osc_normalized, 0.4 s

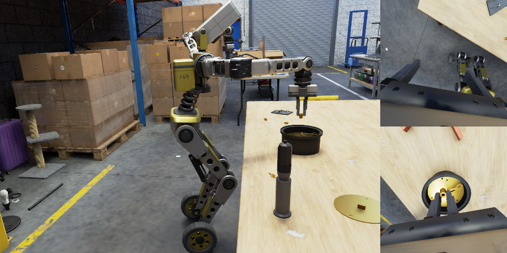R 418 -442 148, -1 -5 -100, 94 -35 1, 14. L 261 372 323, 0 0 -100, -1 -100 0, 110. Base. Camera -110 -1609 467, 4 96 -28, 100 -5 -6

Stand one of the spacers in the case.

[0.003, 0.004, -0.239, -0.083, 0.036, -0.001, 0.81, 0.000, 0.000, 0.000, 0.000, 0.000, 0.000, -1.00, 0.000, 0.000, 0.000]
